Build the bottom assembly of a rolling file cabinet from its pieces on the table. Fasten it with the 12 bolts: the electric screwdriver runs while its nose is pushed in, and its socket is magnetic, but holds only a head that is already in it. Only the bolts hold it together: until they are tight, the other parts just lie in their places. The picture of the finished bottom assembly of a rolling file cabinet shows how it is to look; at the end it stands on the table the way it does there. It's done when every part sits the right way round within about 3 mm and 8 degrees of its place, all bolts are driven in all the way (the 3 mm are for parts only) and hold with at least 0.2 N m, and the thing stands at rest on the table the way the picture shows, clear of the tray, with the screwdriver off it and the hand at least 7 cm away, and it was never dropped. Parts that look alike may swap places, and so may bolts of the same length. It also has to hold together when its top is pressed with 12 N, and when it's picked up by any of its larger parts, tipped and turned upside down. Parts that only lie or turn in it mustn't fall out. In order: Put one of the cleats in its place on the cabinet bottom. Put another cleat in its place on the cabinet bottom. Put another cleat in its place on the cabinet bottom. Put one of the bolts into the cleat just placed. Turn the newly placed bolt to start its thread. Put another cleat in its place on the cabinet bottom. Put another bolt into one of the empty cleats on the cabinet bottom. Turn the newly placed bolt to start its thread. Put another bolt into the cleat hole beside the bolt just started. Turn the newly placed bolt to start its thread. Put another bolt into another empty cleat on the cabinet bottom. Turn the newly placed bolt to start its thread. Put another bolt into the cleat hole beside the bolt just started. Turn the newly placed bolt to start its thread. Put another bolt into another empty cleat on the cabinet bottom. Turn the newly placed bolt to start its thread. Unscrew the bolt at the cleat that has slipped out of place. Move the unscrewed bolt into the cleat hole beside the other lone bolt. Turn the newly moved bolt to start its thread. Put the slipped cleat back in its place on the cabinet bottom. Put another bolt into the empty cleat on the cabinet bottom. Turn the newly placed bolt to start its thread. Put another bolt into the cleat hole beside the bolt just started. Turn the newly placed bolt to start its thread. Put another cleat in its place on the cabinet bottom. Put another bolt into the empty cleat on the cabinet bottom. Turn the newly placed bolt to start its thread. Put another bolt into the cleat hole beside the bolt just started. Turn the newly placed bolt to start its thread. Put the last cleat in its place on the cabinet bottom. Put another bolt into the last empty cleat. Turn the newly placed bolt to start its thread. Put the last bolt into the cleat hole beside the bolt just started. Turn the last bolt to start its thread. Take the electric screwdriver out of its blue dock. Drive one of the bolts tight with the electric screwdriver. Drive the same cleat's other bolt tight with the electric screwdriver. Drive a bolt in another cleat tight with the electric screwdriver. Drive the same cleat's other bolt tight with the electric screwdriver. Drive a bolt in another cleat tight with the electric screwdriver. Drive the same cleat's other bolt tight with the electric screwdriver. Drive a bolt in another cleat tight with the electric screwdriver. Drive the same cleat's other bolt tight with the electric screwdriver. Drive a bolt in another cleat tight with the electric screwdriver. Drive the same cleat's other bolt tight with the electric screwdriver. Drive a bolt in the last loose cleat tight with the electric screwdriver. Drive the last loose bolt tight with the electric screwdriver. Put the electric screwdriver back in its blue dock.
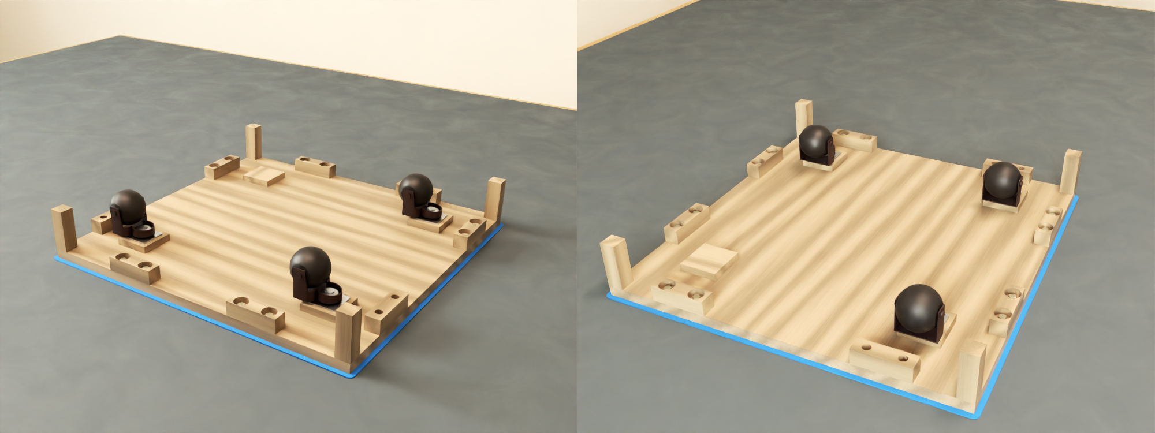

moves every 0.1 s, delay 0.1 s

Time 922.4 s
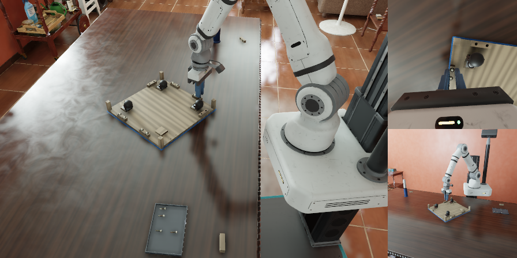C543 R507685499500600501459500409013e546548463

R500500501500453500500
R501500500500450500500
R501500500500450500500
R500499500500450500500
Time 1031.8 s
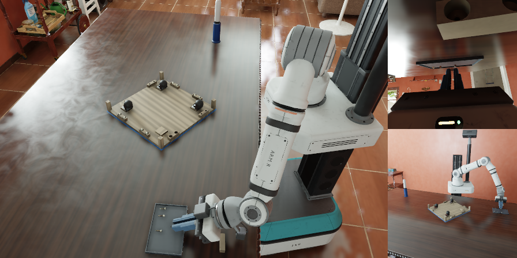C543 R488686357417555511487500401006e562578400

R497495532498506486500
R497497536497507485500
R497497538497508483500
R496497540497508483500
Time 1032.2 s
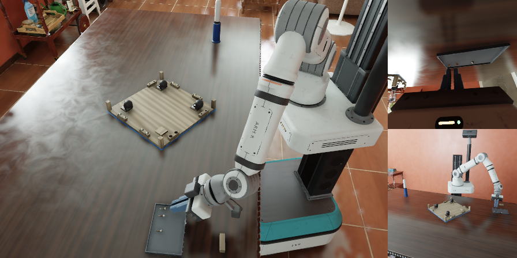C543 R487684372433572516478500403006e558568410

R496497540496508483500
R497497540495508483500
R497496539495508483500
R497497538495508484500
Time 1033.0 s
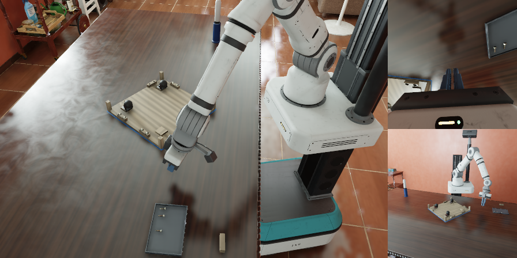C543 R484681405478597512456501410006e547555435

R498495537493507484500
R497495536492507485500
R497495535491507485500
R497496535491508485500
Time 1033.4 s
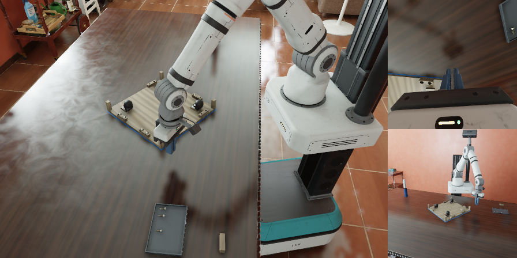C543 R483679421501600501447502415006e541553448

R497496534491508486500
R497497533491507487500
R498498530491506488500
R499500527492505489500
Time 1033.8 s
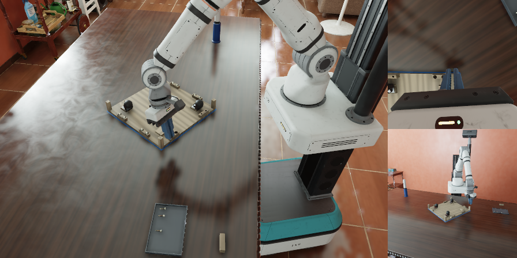C543 R481678435520597486438501421006e534555459

R499503523494504491500
R498506518495504493500
R498508512497503495500
R499509506
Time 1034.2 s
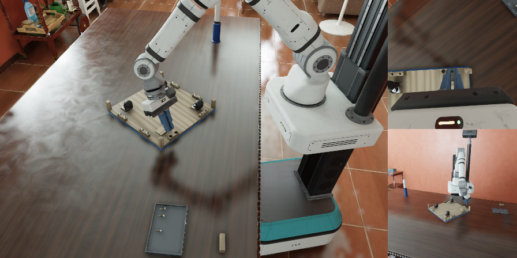C543 R481680443529593478434502425006e529559466

R500508502
hold
hold
hold
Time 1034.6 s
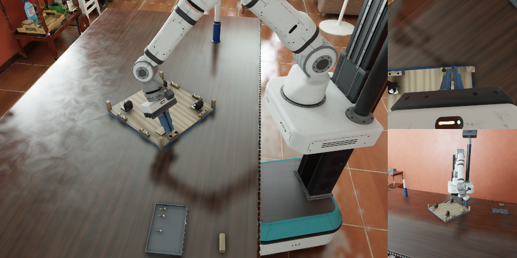C543 R481683443529593478434503425006e528561466

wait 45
R499501500
R499502500
R499504500
R499505500
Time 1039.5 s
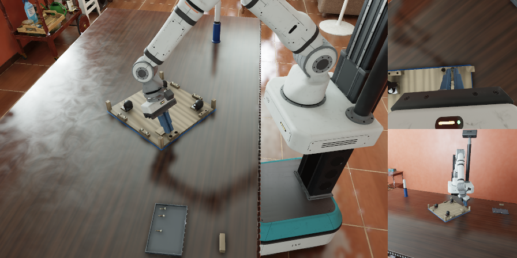C543 R480683443529593478434503425006e527561466

R500505500
R500505500
R500505500
R500504500
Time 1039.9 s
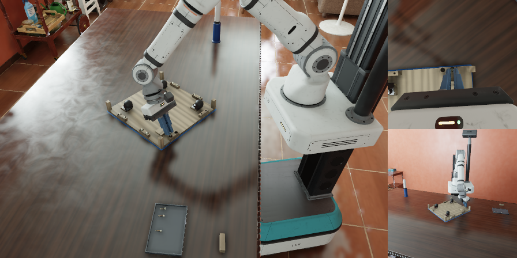C543 R480685443529593478434503425006e526562466

hold
R501501500
R500501500
R500502500
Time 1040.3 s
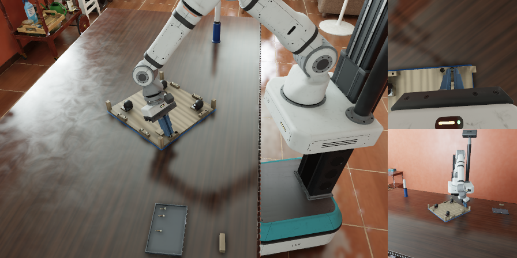C543 R480687443529593478434503425006e526563466

R500502500
hold
R501502500
hold
R500500500
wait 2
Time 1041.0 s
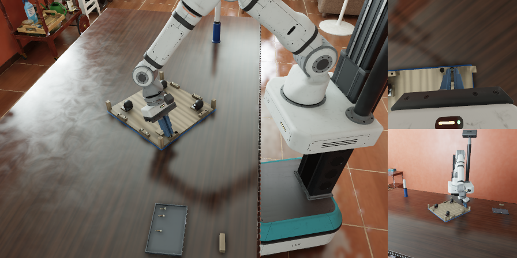C543 R480687443529593478434503425006e525563466

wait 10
R501499500
R501498500
hold
R501499500
R501500500501500499500
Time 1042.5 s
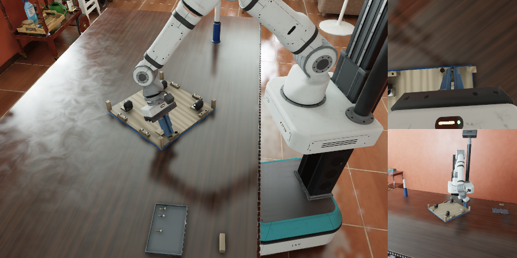C543 R480686443529593478434503425006e526563466

R500501500
R500502500500500500500
hold
R500501500
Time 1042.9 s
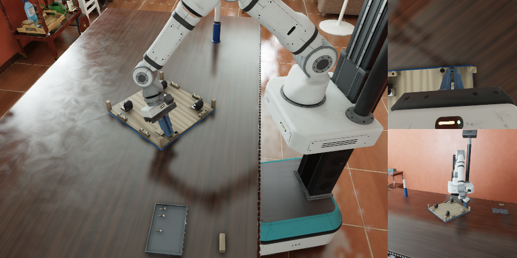C543 R480687443530593478434504425006e525563465

hold
R500502500
R500502500
R500500500
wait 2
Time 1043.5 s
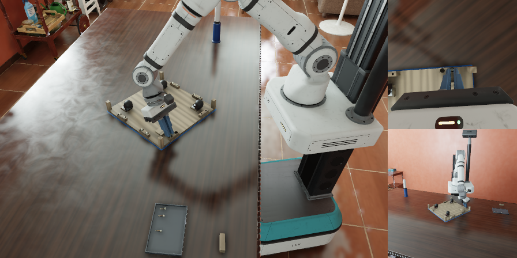C543 R480687443530593478434504425006e525564465

hold
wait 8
R500499500
R500498500
R500498501
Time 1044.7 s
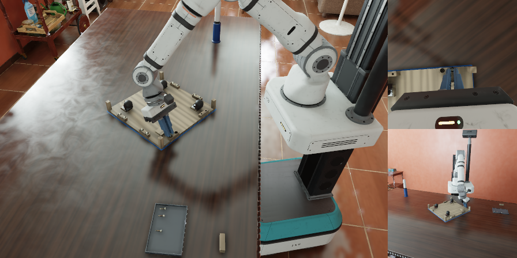C543 R480687443530593478434504425006e526563465

R500499501501500501500
R500500501
R500501500
hold
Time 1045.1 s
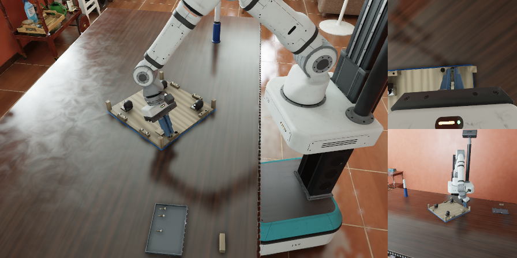C543 R480687443529593479434504425006e526563465

R500501500
R500501500
R500502501
R500502501
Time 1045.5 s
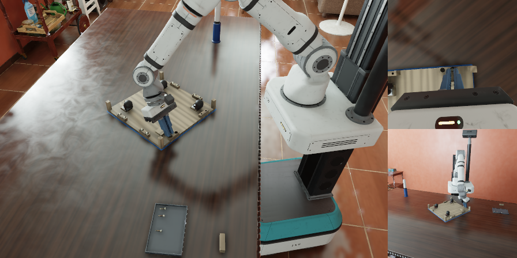C543 R480687443529593479434504425006e526563465

hold
hold
hold
R500500500
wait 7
R500500499499500501500
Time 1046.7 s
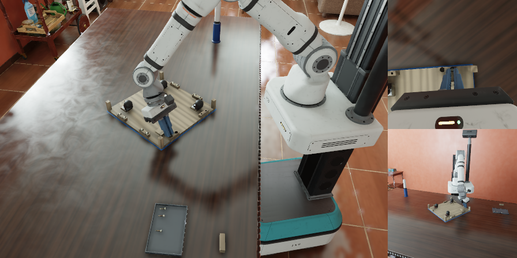C543 R480688443529593479434504425006e525564465

R500500499498500501500
R500500499
hold
hold
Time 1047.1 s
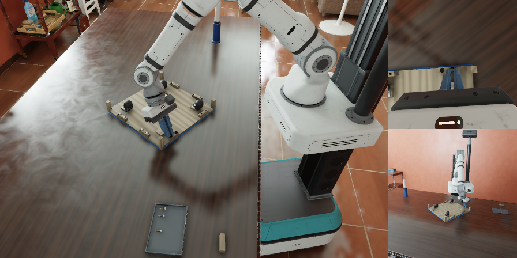C543 R480688443528593477434502425006e525563466

R500500500500500500507
hold
hold
hold
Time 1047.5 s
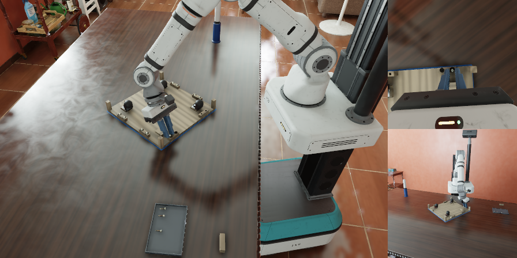C543 R480688443528593477434502425013e525564466

hold
hold
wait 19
R500499500500500500503
R500498500500501501500
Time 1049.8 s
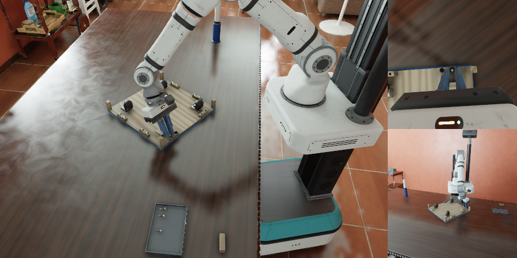C543 R480688443528593477434502425013e525564466

R500496500501502502500
R501496499502504503500
R501497499503506503500
R501499499504508504500
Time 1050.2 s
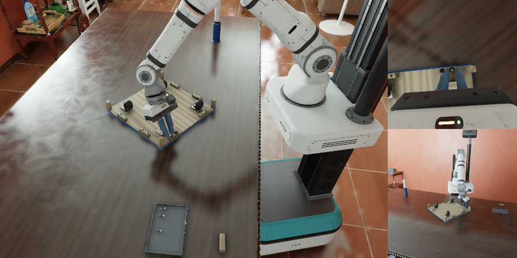C543 R480686443524595478430501429016e528561465

R500499498505510506500
R501499498507511507500
R501499499508512507500
R501499500508512506500
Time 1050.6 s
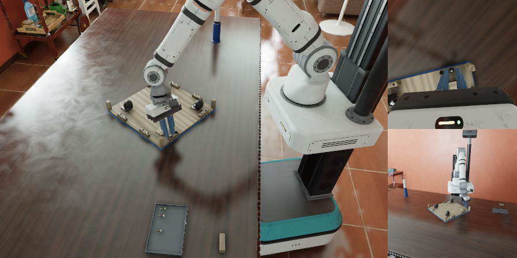C543 R480686442512598485419500441016e532557463

R501499500508512505500
R501499499507511505500
R501499499506509504500
R502499500506507503500
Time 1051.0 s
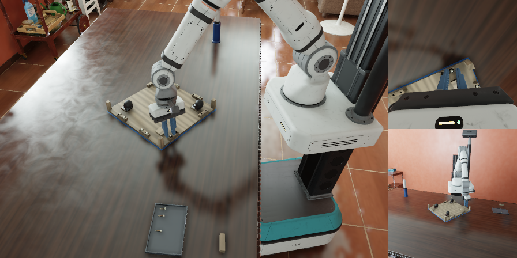C543 R481686442503600494411500455016e536554460

R501499500505506502500
R501499500503505502500
R501499500502504501500
R501499500502511500500
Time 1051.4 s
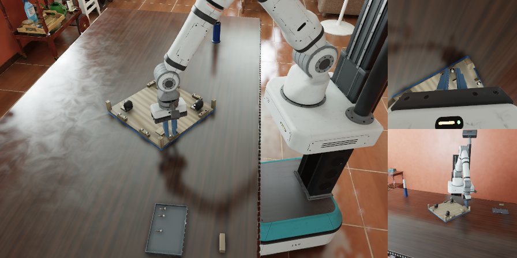C543 R481686442500600498408499461016e537553459

R500500500501524500500
R500500500500532500500
R500500500500533500500
R500500500500523500500
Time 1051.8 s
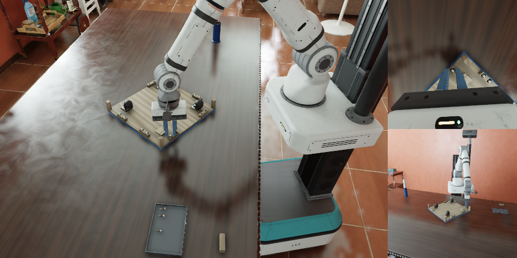C543 R481685442500600500400500502016e537553458

R500500500500510500500
hold
hold
R500500500500500500500
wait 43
R500500500500500500494
R499501501
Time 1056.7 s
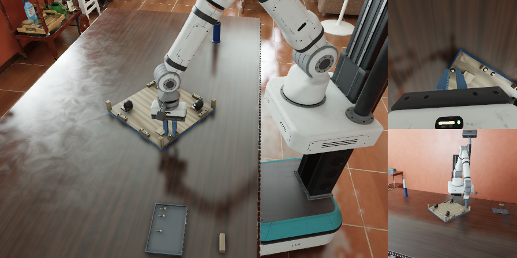C543 R481686442500600500401500511016e537553458

R499501502500500500494
R499501502
R500501501500500500497
R500502500
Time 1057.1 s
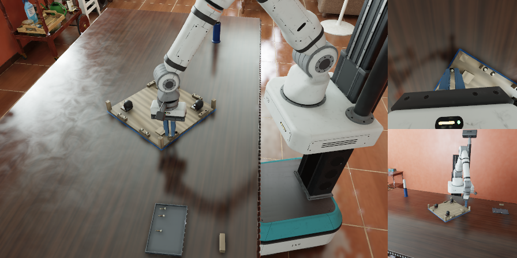C543 R481686443500600500401500511010e536554458

R500502500500500500497
R500501500500500500497
R500501500
hold
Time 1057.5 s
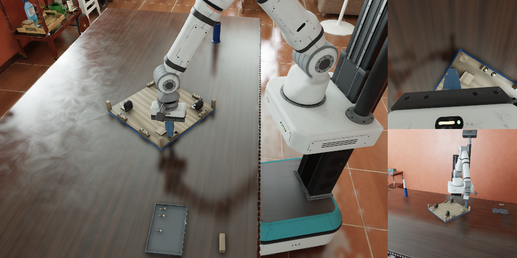C543 R481687443500600500401500511000e536554458

R500501500
hold
R500500500
hold
hold
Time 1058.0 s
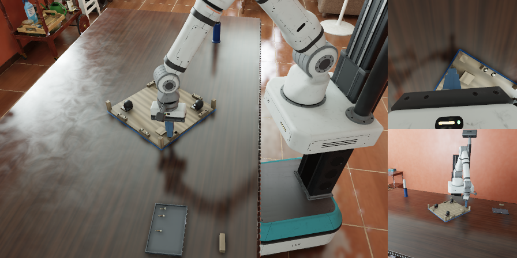C543 R481687443500600500401500511000e536554458

hold
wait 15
R501501500
hold
R500502499
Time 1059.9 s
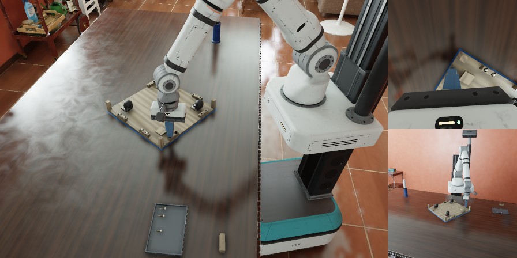C543 R481687443500600500401500511000e536554458

R499502498
hold
R500502499500499500500
R500503500500482500500
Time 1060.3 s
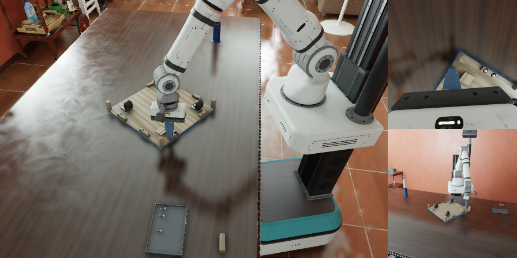C543 R481687442500600500401500510000e536554458

R500503500500461500500
R500503500500448500500
R500503499500445500500
R500502499500445500500
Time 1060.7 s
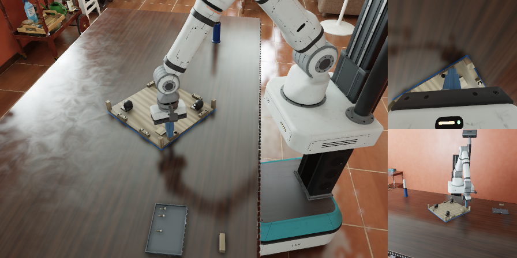C543 R481687442500600500411500455000e536554458

R501502500500445500500
R500502500500445500500
R500502500500447500500
R500502501500463500500
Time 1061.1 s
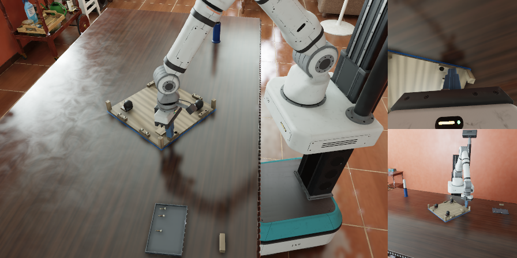C543 R481687442500600500479500402000e536555458

R501502502500484500500
R501502502500491500500
R501502501500488500500
R501502500500490500500
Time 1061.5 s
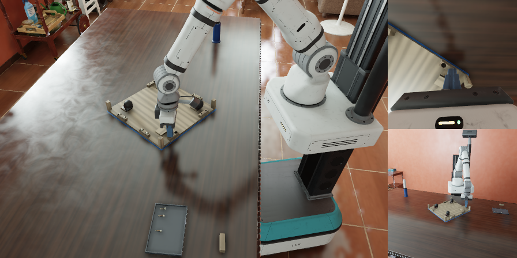C543 R481687442500600500499500400000e536554458

hold
hold
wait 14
R501502501500503500500
R501502501500521500500
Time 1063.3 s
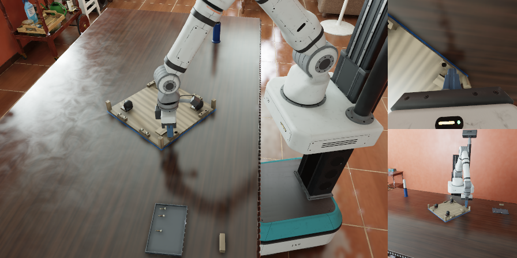C543 R481687442499600500505500400000e536554458

R501502500500541499500
R500502500500551499500
R500502500500554500500
R500502500500554500500
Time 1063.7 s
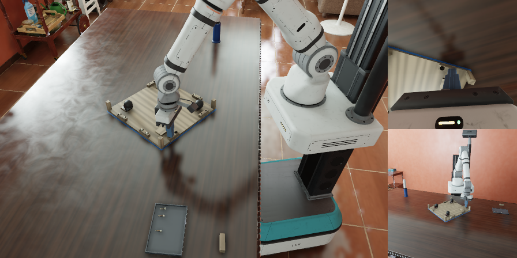C543 R481687442500600500449500414000e536554458

R500502500500553500500
R500502501500553500500
R500502501500553500500
R500502501500553499500
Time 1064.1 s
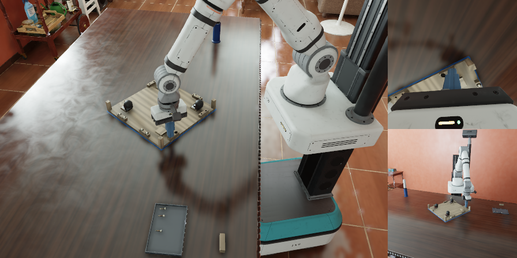C543 R481687443499600499403499475000e536554458

R500502501500553499500
R500502501500554500500
R500502500500554500500
R500502500500553500500
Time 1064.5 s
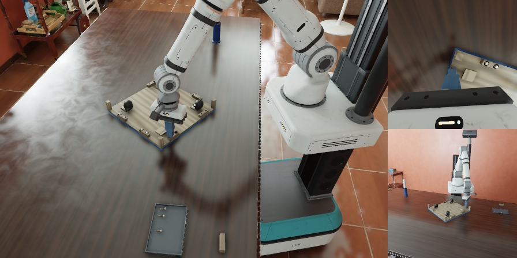C543 R481687443500600499409500541000e536554458

R500502501500553499500
R500502500500553499500
R500503500500553500500
R500503500501553500500
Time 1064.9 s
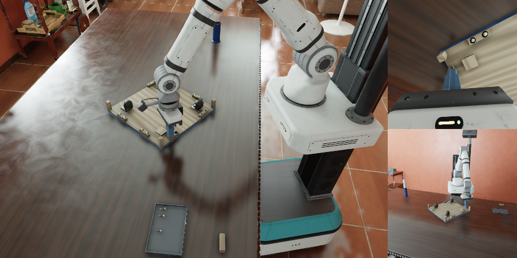C543 R482687442500600499473501596000e536554458

R500503500500554500500
R500503500500554500500
R500502500500553500500
R500502500500553500500
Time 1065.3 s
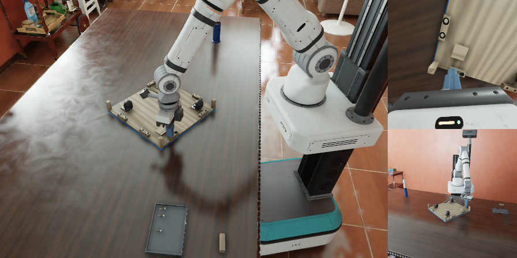C543 R482687442499600500549501587000e536554458

R500502500500553500500
R500502500500553500500
R500502500500553500500
R500502501500553500500
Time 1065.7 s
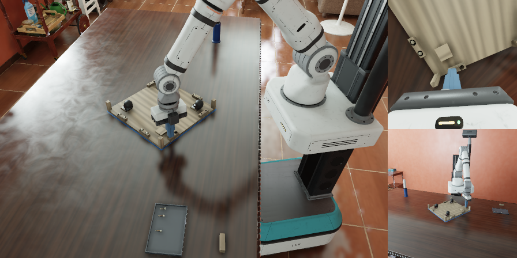C543 R482687442499600500593501538000e536554458

R500502501500554500500
R500502501500554500500
R500502501500553500500
R500502501500553500500
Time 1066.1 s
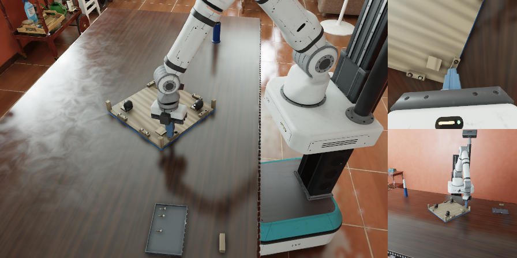C543 R481687442500600500588500453000e536554458

R500502501501550500500
R500502501501532500500
hold
R500502501500502500500
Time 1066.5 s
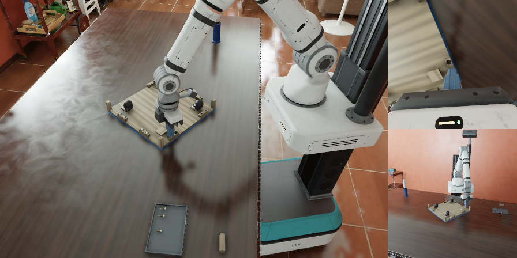C543 R481687442500600500549500413000e536554458

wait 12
R500501501
R500499500
R500499500500501500514
hold
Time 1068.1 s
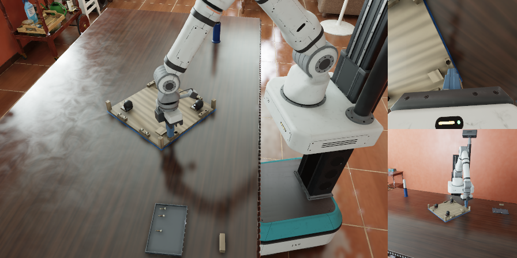C543 R481687442500600500549500413000e536554458

hold
hold
R501499500
hold
